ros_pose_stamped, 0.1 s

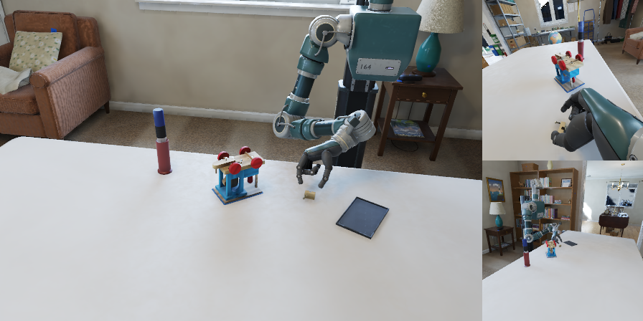R 468 -177 53, 69 -12 -71, -17 -98 0, 26, tips 15 18 124, 15 76 125, 6 44 74, -10 40 66, -21 39 59. Base. Camera 1397 -248 662, -85 -12 -51, -15 99 1
pose: {position: {x: 0.4677, y: -0.1769, z: 0.0531}, orientation: {x: 0.921, y: -0.081, z: 0.379, w: 0.035}}
gripper: {position: 0.0264}
thumb: {thumb_x: 0.0153, thumb_y: 0.0182, thumb_z: 0.1242}
index: {index_x: 0.0154, index_y: 0.0757, index_z: 0.1252}
middle: {middle_x: 0.0061, middle_y: 0.0435, middle_z: 0.0744}
ring: {ring_x: -0.0099, ring_y: 0.0399, ring_z: 0.0663}
little: {little_x: -0.0213, little_y: 0.0392, little_z: 0.0592}
base: {forward: 0.0000, left: 0.0000, turn_left: 0.000}

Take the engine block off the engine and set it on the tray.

pose: {position: {x: 0.4671, y: -0.1764, z: 0.0506}, orientation: {x: 0.921, y: -0.081, z: 0.379, w: 0.035}}
gripper: {position: 0.0266}
thumb: {thumb_x: 0.0154, thumb_y: 0.0180, thumb_z: 0.1242}
index: {index_x: 0.0154, index_y: 0.0758, index_z: 0.1252}
middle: {middle_x: 0.0060, middle_y: 0.0435, middle_z: 0.0746}
ring: {ring_x: -0.0099, ring_y: 0.0399, ring_z: 0.0666}
little: {little_x: -0.0212, little_y: 0.0391, little_z: 0.0597}
